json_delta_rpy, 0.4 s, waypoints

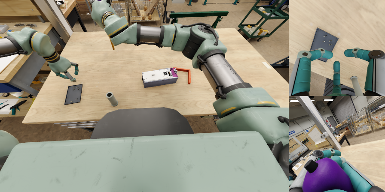R 656 187 398, 86 50 3, 26 -39 -88, 12, tips 0 3 135, -14 -8 58, 19 -12 86. L 505 420 103, 4 1 -100, 91 -42 3, 30, tips 0 29 133, 17 -10 132, -17 -10 132. Base. Camera 93 -1 572, 49 -3 -87, -5 -100 0

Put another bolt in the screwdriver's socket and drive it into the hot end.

{"right": {"position": {"x": -0.4, "y": 0.6, "z": 0.3}, "rotation": {"roll": -0.3, "pitch": 0.3, "yaw": 0.0}, "grip": 0.00, "thumb": {"thumb_x": 0.0, "thumb_y": 1.9, "thumb_z": -1.0}, "index": {"index_x": 29.0, "index_y": 22.0, "index_z": -37.0}, "middle": {"middle_x": -41.2, "middle_y": 14.3, "middle_z": -64.7}}, "left": {"position": {"x": -9.5, "y": 20.8, "z": -24.5}, "rotation": {"roll": 2.2, "pitch": 0.4, "yaw": -37.7}, "grip": 0.14, "thumb": {"thumb_x": 0.0, "thumb_y": -8.0, "thumb_z": -0.7}, "index": {"index_x": -3.0, "index_y": 2.0, "index_z": 0.0}, "middle": {"middle_x": 3.0, "middle_y": 2.0, "middle_z": 0.0}}, "base": {"forward": 0.1, "left": -0.1, "turn_left": 0.0}}
